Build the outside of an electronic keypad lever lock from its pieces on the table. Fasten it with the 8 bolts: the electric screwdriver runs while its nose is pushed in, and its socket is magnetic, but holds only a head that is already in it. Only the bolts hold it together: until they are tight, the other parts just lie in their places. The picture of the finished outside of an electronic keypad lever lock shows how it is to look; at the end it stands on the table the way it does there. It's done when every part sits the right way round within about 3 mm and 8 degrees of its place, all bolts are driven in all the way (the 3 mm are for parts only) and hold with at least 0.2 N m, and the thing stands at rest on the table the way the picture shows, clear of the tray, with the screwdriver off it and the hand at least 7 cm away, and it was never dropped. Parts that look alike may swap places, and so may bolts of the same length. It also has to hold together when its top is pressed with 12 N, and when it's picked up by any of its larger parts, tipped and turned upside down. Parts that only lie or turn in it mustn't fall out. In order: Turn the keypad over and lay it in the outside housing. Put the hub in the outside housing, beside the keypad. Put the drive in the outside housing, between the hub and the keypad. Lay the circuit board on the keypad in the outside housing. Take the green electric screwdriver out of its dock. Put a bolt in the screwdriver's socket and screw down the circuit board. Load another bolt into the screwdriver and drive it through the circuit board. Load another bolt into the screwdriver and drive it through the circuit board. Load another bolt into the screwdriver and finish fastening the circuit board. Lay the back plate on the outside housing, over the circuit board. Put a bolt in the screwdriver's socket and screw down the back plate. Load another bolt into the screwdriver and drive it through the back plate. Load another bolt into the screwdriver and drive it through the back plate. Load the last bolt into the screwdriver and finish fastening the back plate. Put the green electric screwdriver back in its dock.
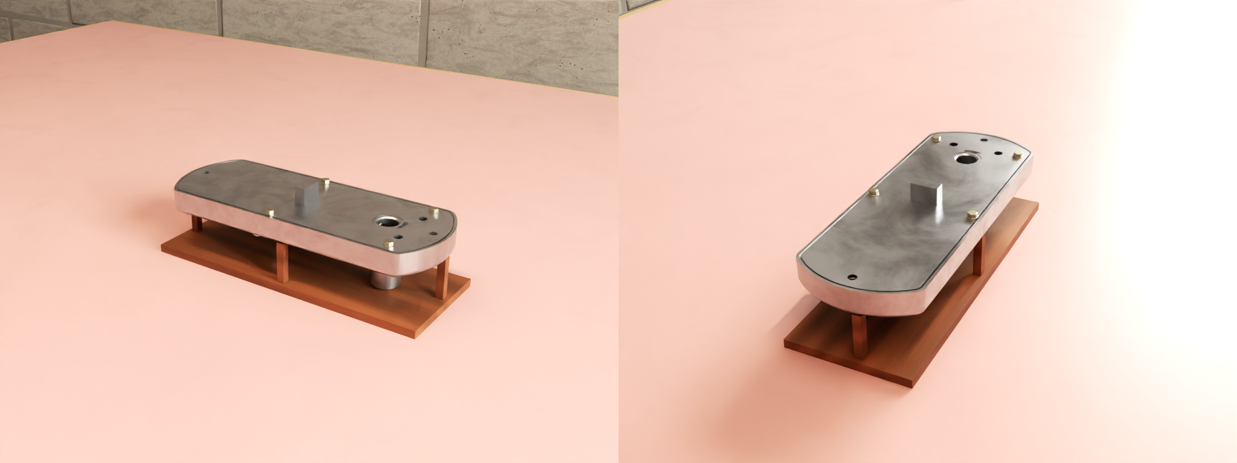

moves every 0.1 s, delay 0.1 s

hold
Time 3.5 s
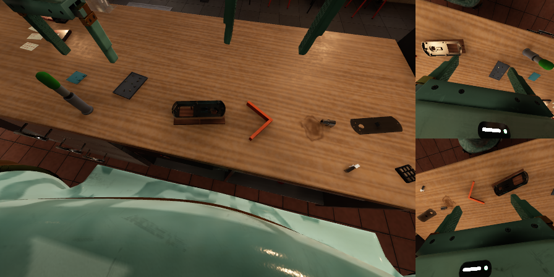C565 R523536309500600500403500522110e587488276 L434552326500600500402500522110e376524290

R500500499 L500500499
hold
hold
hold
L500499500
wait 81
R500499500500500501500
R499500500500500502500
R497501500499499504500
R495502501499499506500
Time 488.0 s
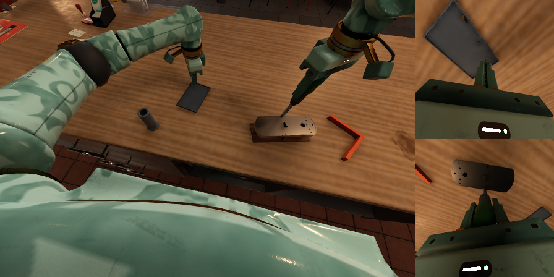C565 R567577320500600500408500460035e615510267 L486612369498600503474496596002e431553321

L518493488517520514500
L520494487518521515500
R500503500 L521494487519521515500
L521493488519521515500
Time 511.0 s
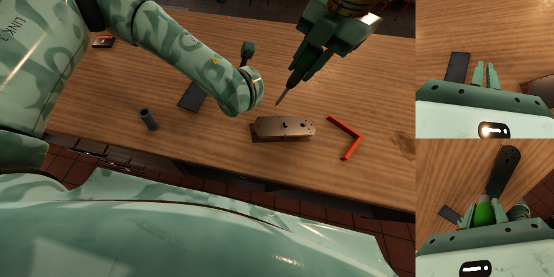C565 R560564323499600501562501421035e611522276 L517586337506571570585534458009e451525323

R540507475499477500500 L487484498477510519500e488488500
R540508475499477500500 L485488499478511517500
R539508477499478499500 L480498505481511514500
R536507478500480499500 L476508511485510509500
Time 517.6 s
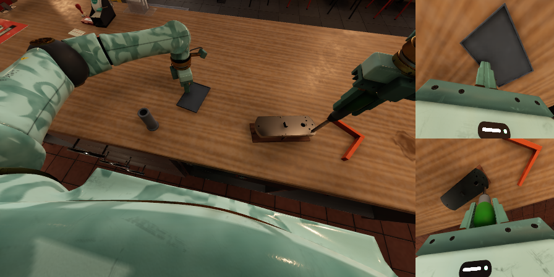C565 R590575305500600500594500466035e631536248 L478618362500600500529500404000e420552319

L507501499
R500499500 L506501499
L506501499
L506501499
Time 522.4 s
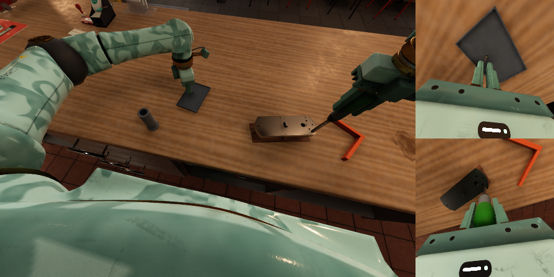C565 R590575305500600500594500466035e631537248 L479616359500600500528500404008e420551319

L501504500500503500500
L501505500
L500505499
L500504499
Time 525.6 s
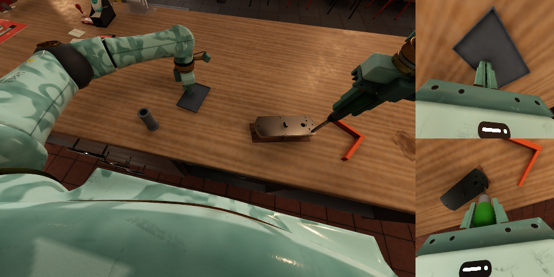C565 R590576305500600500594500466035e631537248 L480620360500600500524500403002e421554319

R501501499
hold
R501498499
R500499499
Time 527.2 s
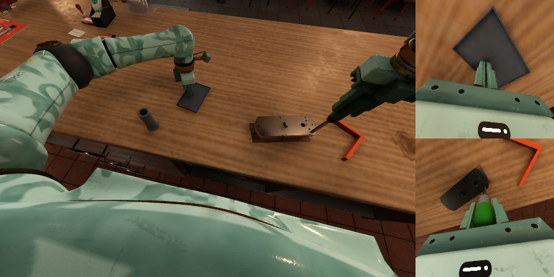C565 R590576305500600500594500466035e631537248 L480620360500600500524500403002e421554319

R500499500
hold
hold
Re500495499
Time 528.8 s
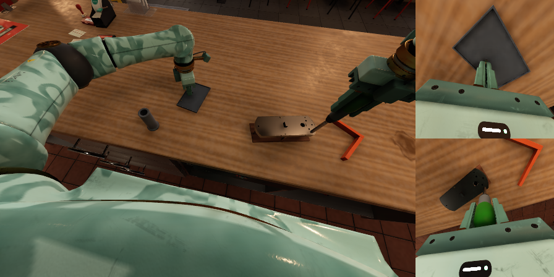C565 R590577306500600499594500466035e631536248 L480619360500600500524500403002e421553319

L506480495503500496500
L513482491506501491500
L521488486509500485500
R500503500 L529492481512500480500e476510488
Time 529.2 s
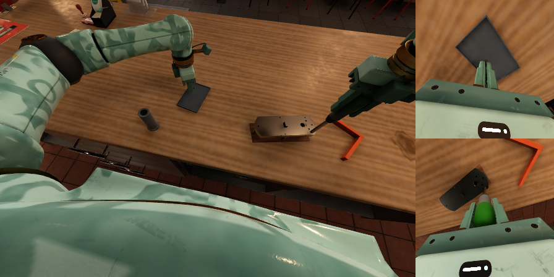C565 R590577306500600500594500466035e631537248 L483611358507600506524504403002e417551319

L533494478515500477500
L535495476517500475500
L535494476517501474500
L536493476517501474500
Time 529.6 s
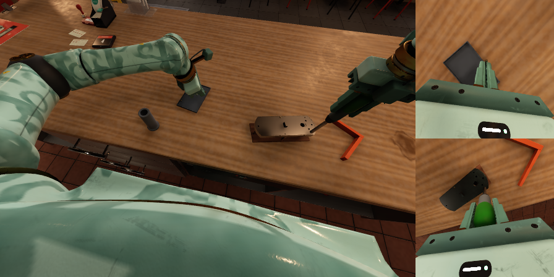C565 R590578306499600500594500466035e631537248 L497609349538588527527517405002e407558312

L536493475517501473500
R500503499 L535492474517501473500
L533491474517500474500
L532491475516500475500
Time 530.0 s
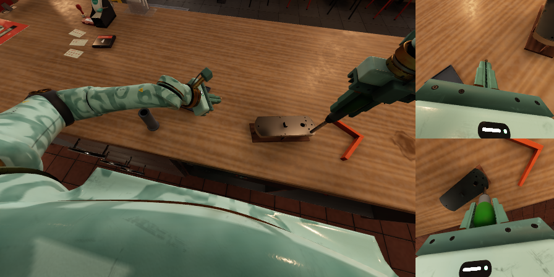C565 R590578306499600500594500466035e631537248 L513605338568558545535528410002e404574302

L527492478514500479500
L520493483511500484500
L511495489507500489500
L505497495504500495500
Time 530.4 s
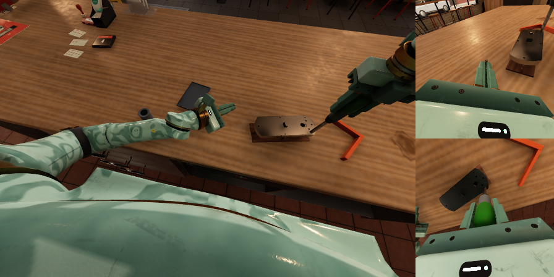C565 R590578306499600500594500466035e631537248 L524601328581524553544533417002e408592287

L502499498
L501499499500500499500
L500499500
R499503500
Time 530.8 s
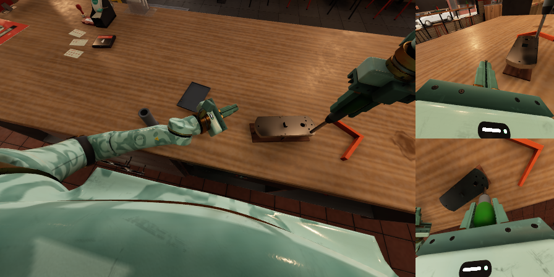C565 R590578306499600500594500466035e631537248 L525600327583518553546534418002e409594283

hold
hold
R500502499
hold
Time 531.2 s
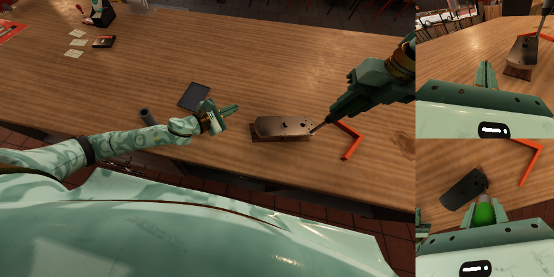C565 R590578306500600500594500466035e631537248 L525600327583518553546534418002e409594283

hold
hold
R500503500
hold
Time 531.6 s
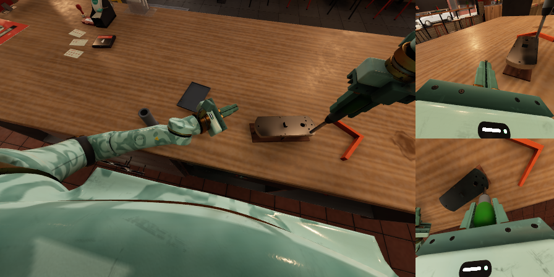C565 R590578306500600500594500466035e631537248 L525600327583518553546534418002e409594283

hold
hold
hold
hold
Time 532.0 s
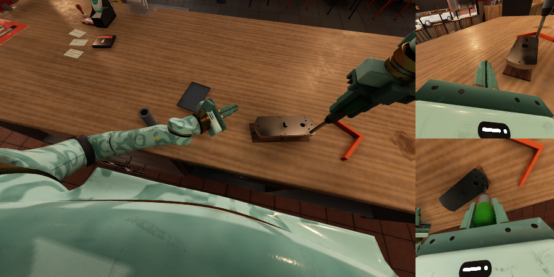C565 R590578306499600500594500466035e631537248 L525600327583518553546534418002e409594283

hold
hold
R499503499
hold
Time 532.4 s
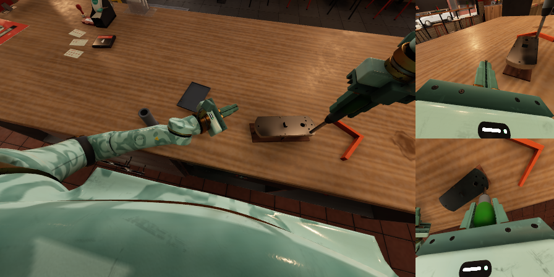C565 R590578306500600500594500466035e631537248 L525600327583518553546534418002e409594283

hold
R500502500
hold
R500503500
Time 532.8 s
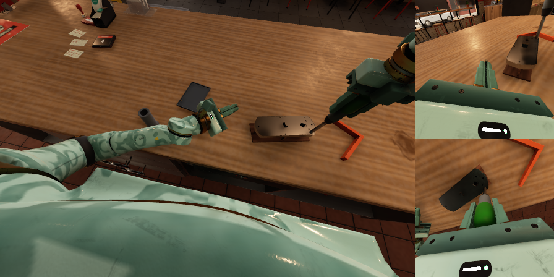C565 R590578306500600500594500466035e631537248 L525600327583518553546534418002e409594283

hold
hold
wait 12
R500502499
R500500500500499500500
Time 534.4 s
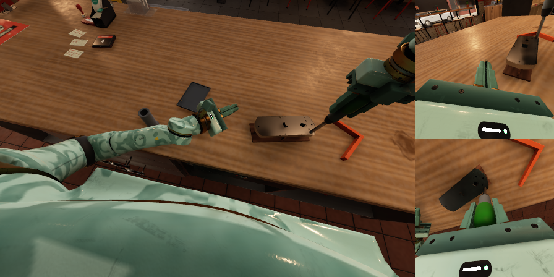C565 R590578306500600500594500466035e631537248 L525600327583518553546534418002e409594283

R500499500500498500500
R500498500500498500500
R500498500500498500500
R500498499
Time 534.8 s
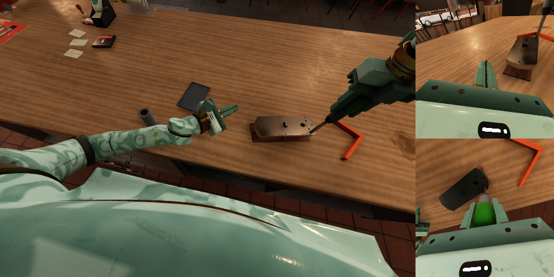C565 R590578306500600499595500468035e631537248 L525600327583518553546534418002e409594283

R500497499
R500496499
hold
R499496500
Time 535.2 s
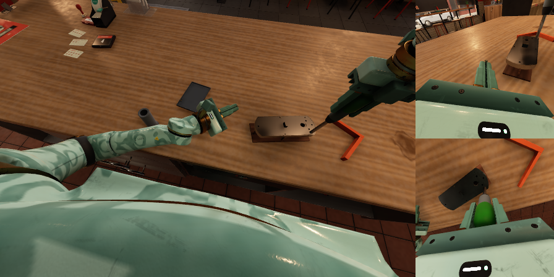C565 R590577306499600500595500469035e631537248 L525600327583518553546534418002e409594283

hold
hold
R500499499
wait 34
R500494499
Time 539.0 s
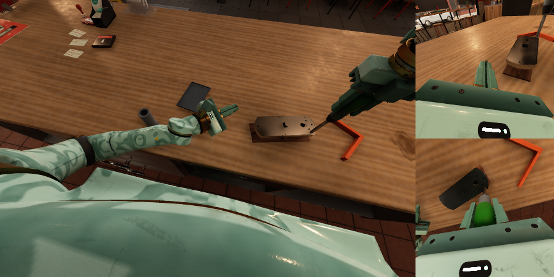C565 R590577306500600499595500469035e631536248 L525600327583518553546534418002e409594283

R499489500
R497482501500499500500
R493477502500497500500
R481479505500493500500
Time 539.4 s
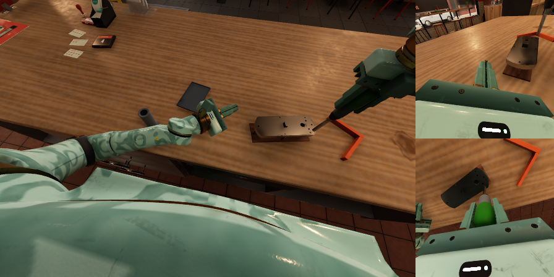C565 R589572306500600499595500470035e630534249 L525600327583518553546534418002e409594283

R470485508500489500500
R462490512500485500500
R457493513501483500500
R455495514501482500500
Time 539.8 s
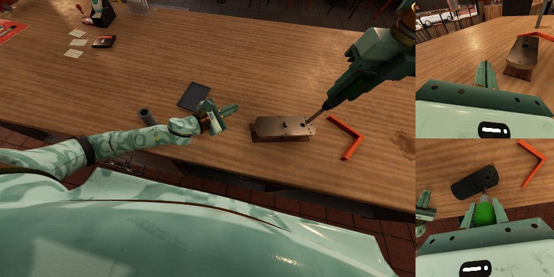C565 R577566310500600499599500486035e625530259 L525600327583518553546534418002e409594283

R454495514500482501500
R454495514500483501500
R454494514501482501500
R454494514501482500500
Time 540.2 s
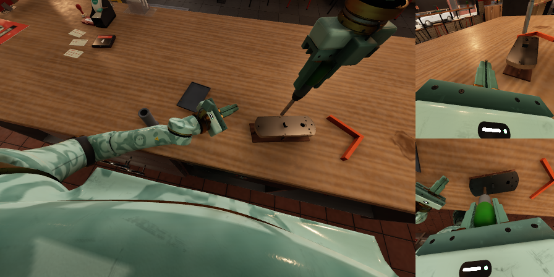C565 R557564316500600499599500513035e613528275 L525600327582518553546534418002e409594283

R455495514501483500500
R457496513500484501500
R461498512500485501500e464506520
R469501510501490500500
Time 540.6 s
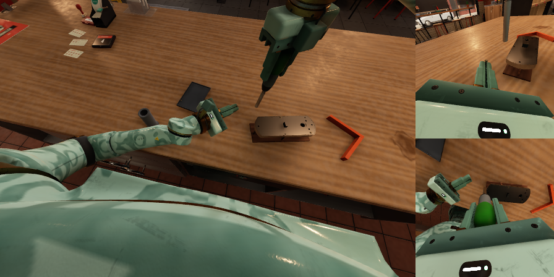C565 R537562322500600499592501539035e597528287 L525600327583518553546534418002e409594283

R476504508501494500500
R485505505
R493504502
R498503500
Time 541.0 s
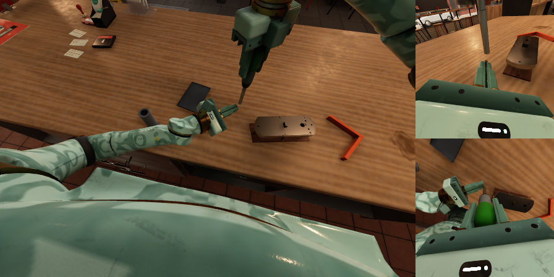C565 R526564326500600499587500549035e586530292 L525601327583518553546534418002e409594283

hold
hold
R500499499
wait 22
R500500499
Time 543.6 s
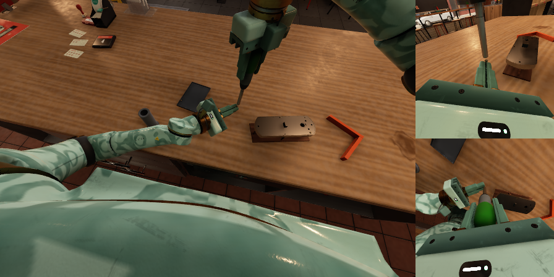C565 R526565326500600499587500549035e586532292 L525601327583518553546534418002e409594283

R499502499
R499503499
R499503499
R500502499
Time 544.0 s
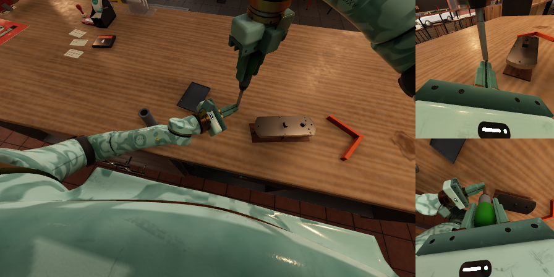C565 R525567326500600499587500549035e585533292 L525601327583518553546534418002e409594283

R500501499
R500501499
R501501499
R501500498
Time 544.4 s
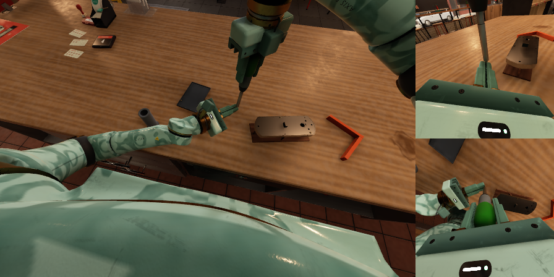C565 R526568326500600499587500549035e586533292 L525601327582519553546534418002e409594283

R501500497
R501500497500500500500 L500498499497500498500
L500498498491500495500
R500500499 L501498498487499492500
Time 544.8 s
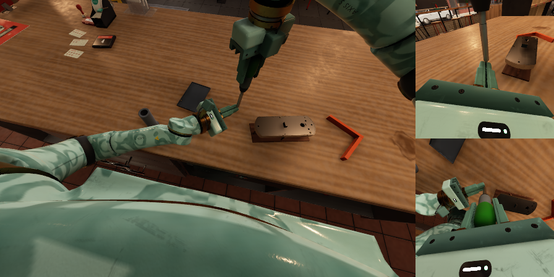C565 R526568326499600500587500549035e587534292 L525601327583519553546532417002e409594283

L501498498487499491500
R500500500499507500500 L501499498487500492500
R500500500499519500500 L501499498488500493500
R499500500500529500500 L501498498492500495500e500504497
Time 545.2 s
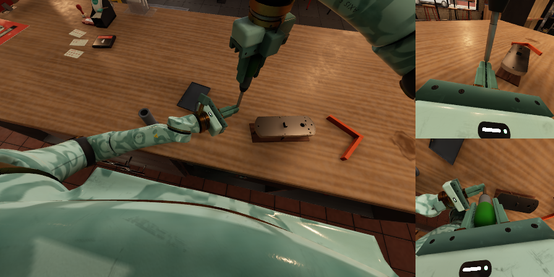C565 R526567326499600500589501545035e587533292 L526601326585520549548509413002e409595283

R499500499500536500500 L500498498
R500499499500539500500
R500498499500540500500 L500499500500500500500
R500499499500534500500e501490498 L500499499
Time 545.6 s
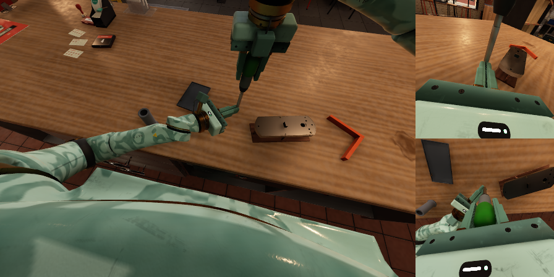C565 R526567326499600500599501486035e588527291 L526601326586520548548500413001e409595282

R500499500500525500500
R500499500500505500500
R500500500500481500500
R499500500500466500500
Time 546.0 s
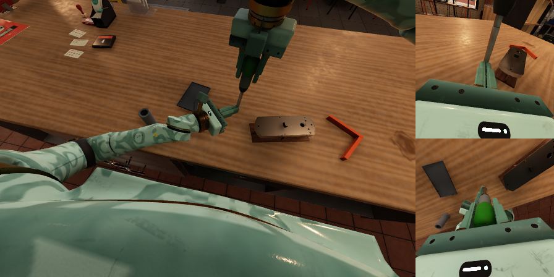C565 R526568326499600500592500461035e588524291 L526601326586520547548500413001e409595282

R499500499501461500500
R499500499501463500500
R500500500500466500500
R500500500500476501500
